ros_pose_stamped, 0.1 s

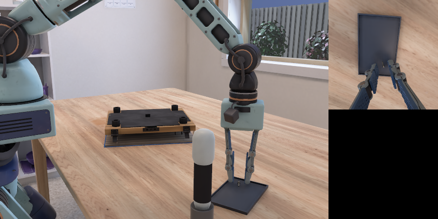R 482 -323 34, 0 0 -100, -71 71 0, 26. Base. Camera -43 -867 375, 48 84 -24, 87 -50 -1
pose: {position: {x: 0.4821, y: -0.3233, z: 0.0341}, orientation: {x: -0.383, y: 0.924, z: 0.000, w: 0.000}}
gripper: {position: 0.0258}
base: {forward: 0.0000, left: 0.0000, turn_left: 0.000}

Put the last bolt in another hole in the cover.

pose: {position: {x: 0.4878, y: -0.3174, z: 0.0361}, orientation: {x: -0.381, y: 0.925, z: 0.000, w: 0.000}}
base: {forward: 0.0000, left: 0.0002, turn_left: 0.000}
